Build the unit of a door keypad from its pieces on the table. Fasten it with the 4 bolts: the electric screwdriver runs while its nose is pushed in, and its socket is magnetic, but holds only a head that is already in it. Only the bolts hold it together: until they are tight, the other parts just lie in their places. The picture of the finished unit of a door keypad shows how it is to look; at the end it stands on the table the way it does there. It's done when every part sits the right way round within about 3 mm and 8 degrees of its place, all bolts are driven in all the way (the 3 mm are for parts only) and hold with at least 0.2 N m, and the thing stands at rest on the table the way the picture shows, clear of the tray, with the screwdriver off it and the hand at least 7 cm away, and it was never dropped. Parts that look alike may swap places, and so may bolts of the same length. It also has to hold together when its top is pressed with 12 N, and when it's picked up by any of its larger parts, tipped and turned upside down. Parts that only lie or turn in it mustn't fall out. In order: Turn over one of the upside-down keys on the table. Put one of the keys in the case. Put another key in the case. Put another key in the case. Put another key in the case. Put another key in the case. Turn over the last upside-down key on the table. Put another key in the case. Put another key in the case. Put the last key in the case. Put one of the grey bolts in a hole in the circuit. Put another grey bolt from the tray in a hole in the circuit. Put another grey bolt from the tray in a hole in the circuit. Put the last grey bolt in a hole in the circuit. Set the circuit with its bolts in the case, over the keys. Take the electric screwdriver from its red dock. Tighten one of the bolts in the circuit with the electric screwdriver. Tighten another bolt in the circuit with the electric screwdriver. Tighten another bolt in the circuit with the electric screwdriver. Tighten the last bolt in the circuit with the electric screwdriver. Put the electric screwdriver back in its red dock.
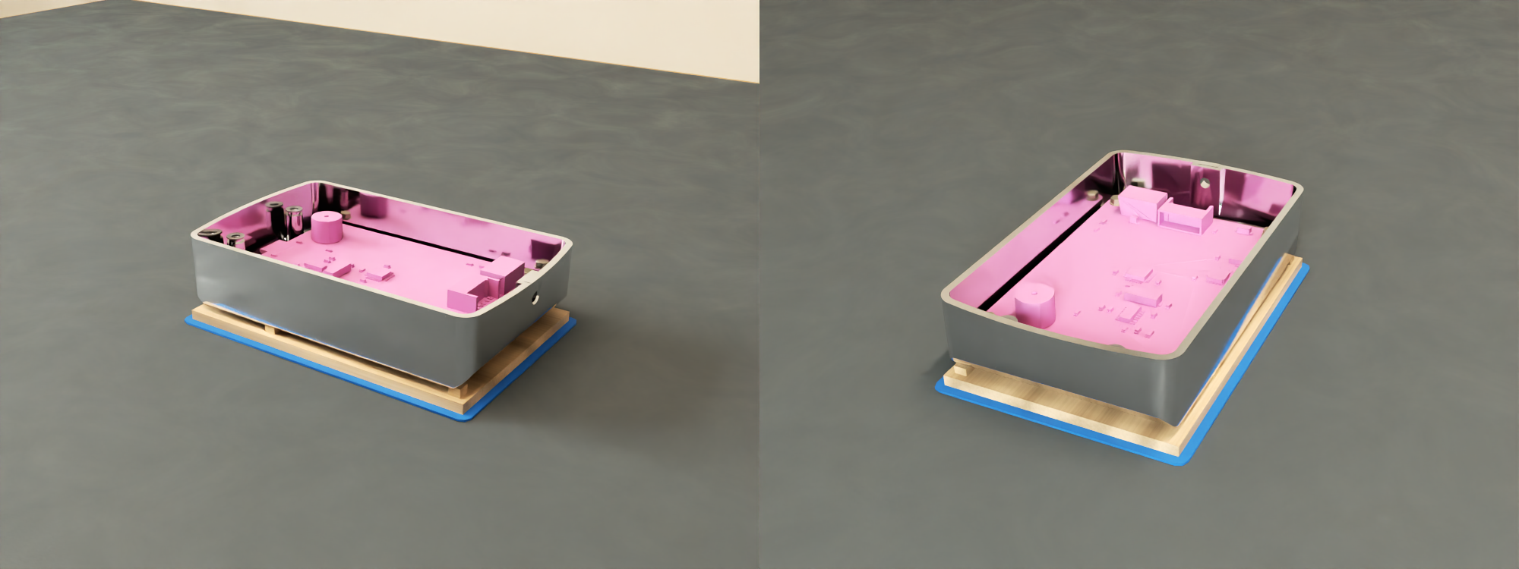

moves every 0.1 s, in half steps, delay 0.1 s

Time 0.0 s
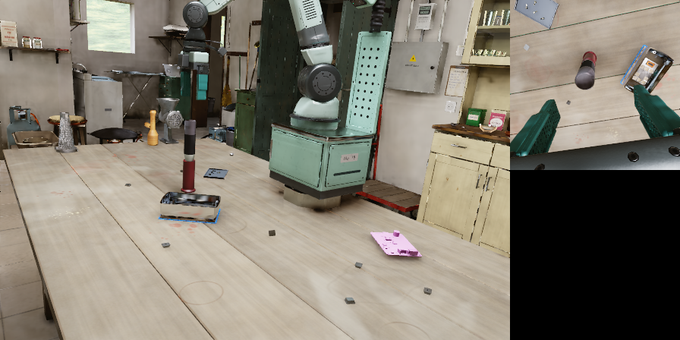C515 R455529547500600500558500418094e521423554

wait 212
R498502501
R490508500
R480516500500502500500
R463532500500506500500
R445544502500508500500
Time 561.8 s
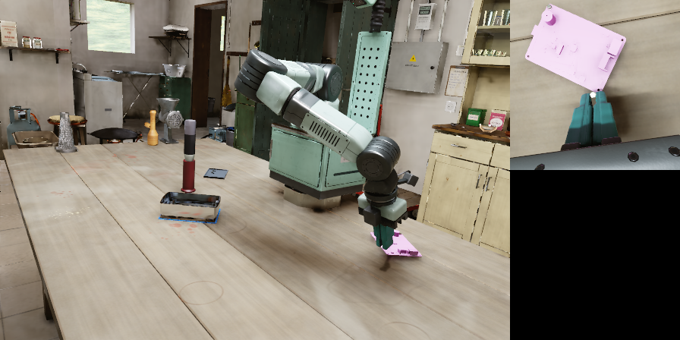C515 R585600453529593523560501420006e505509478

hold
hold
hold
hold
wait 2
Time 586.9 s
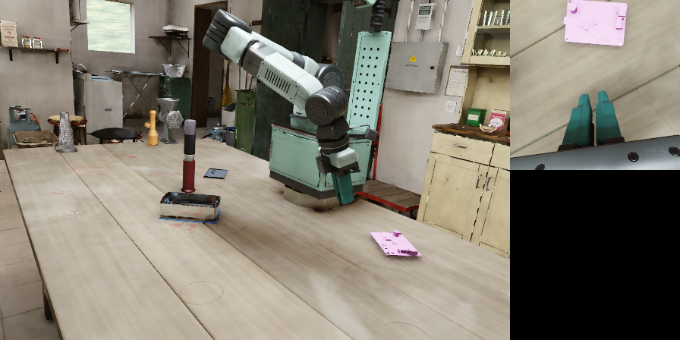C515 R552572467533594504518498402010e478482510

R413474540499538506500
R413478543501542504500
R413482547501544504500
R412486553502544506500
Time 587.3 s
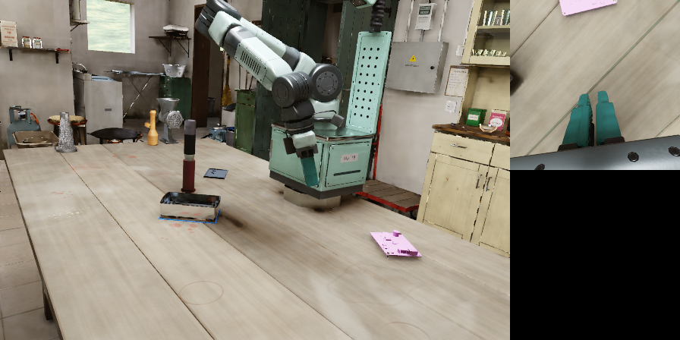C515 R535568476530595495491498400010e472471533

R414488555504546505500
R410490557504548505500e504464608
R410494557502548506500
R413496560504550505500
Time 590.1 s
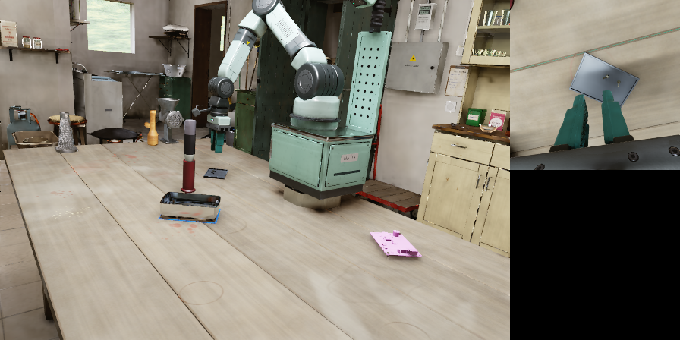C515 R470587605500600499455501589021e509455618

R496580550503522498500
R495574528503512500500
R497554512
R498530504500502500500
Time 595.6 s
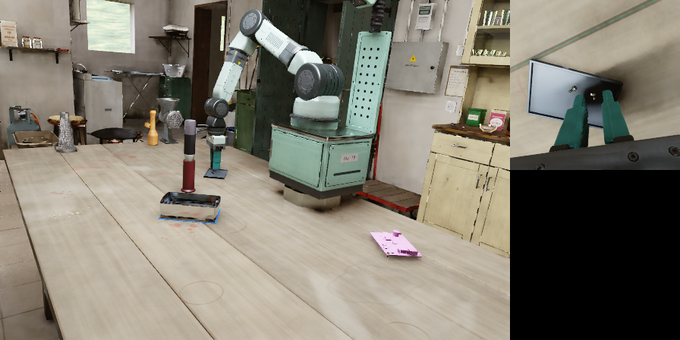C515 R470601610506600502463500593021e499469620

R500496500521498453500
R500494500523498446490
R500494500524500444500e428564458
R502494499522500442500
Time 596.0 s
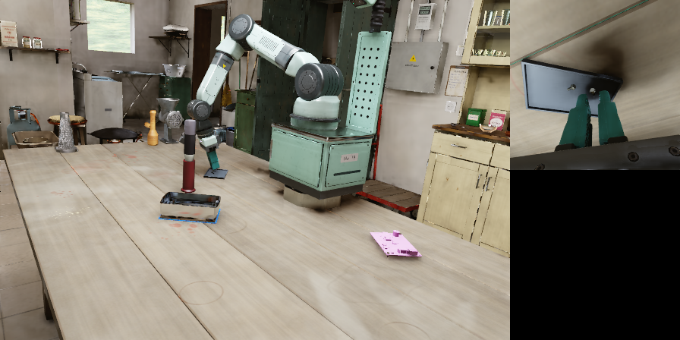C515 R470600611544588518462500593014e485479613

R502494499524500444500
R502494499523498446500
R502502499518498460500
R502514499511500477503
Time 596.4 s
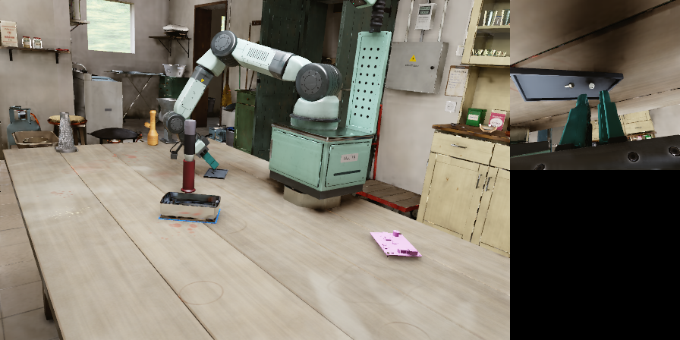C515 R470599610570565529462500592014e473495602

R503516500505500489500
R501510502
R498506501500500500495
R498506501
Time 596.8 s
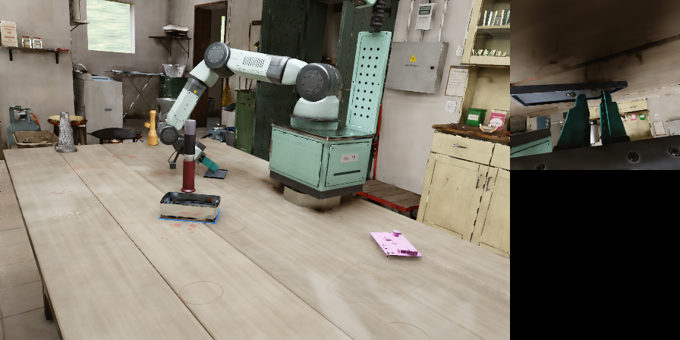C515 R470601610575559531462500592017e471500601

hold
R500504500
hold
hold
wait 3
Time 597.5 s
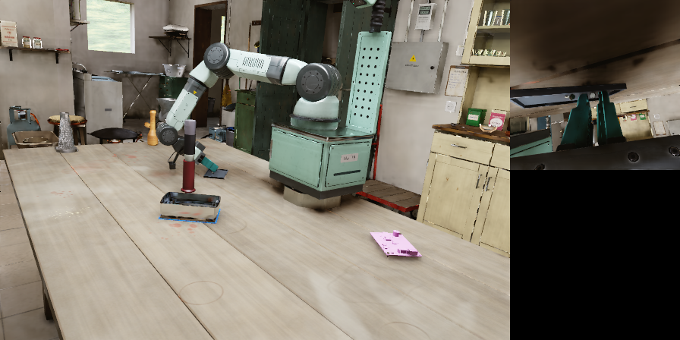C515 R470602610575558531462500593012e471500600

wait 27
R502504499500500500494
hold
hold
hold
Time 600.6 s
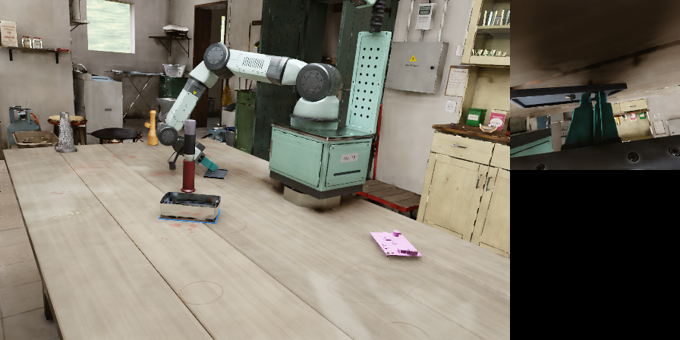C515 R470602610575558531462500593007e471500600

hold
R501504502500498503497
hold
hold
hold
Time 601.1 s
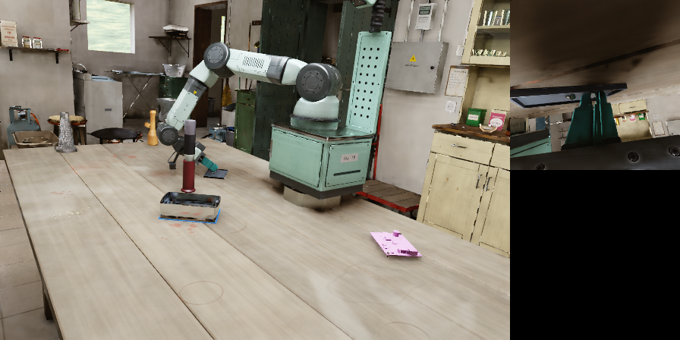C515 R470602610575559531461500592006e471500600

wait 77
R501500502
R501488502
R501468502
R502440499
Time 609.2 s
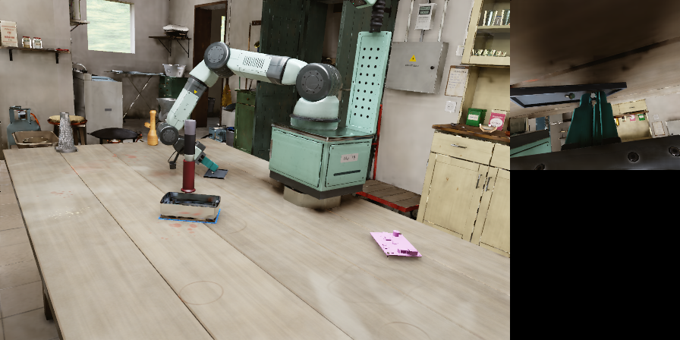C515 R470599610574559532461500592006e472497601

R502420496
R500406493500498500500
R497402482498494501500
R495402462496488505500
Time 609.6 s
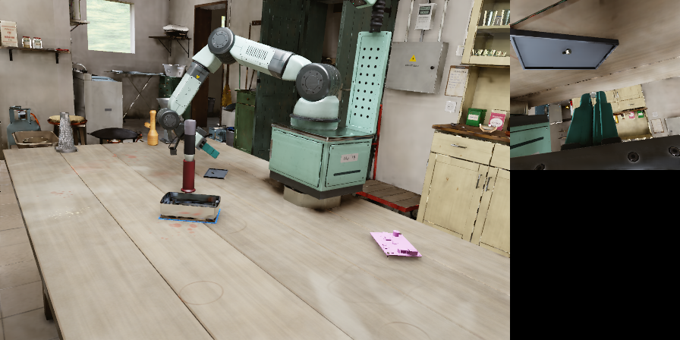C515 R470582609574559532460500592006e476480599

R494412443496482508500e526414471
R493420431494476509500
R494428426494474509500
R492430417493472510500
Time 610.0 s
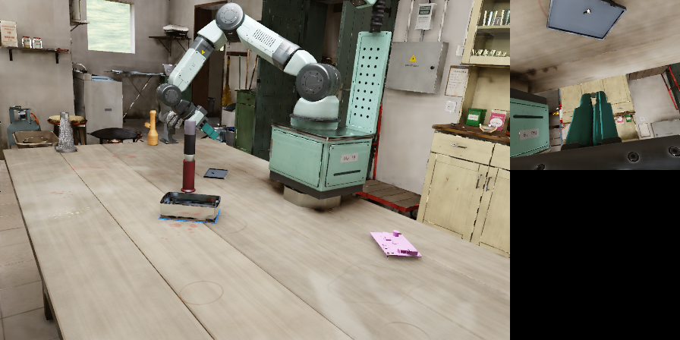C515 R469564597564565540447500585006e481462592

R491432413493472510500
R495436410490470510500
R499440410490470510500
R505446408488468511500
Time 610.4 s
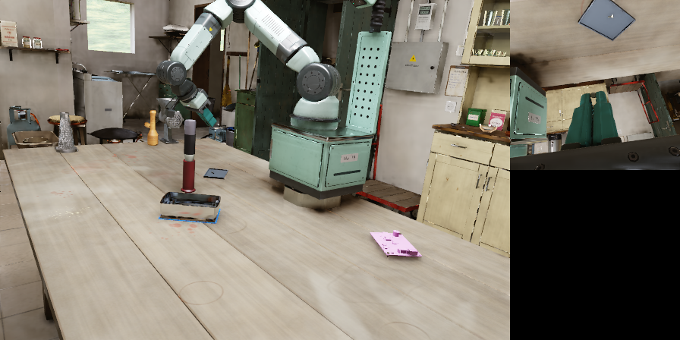C515 R467550578549572549430500571006e488448580

R510452404487466509500e536454462
R518460401486464508500
R522466400484462509500
R524474404483462507500
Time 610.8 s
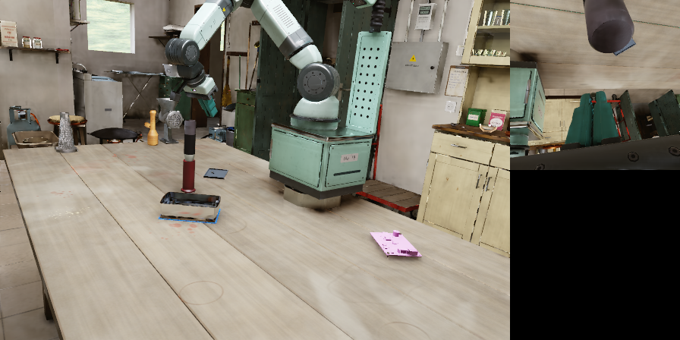C515 R471540555527581552412500547006e495439571

R526478403482460506500
R532486401482460506500e525478473
R539492400479460505500
R543498405480460502500
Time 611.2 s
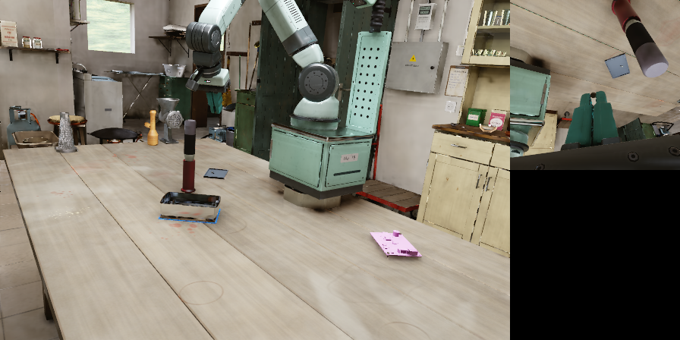C515 R477536534509589546402500519006e501434565

R548500406480458502500
R555502412478458501500
R563502413478456496500e508494484
R571502417478454496500
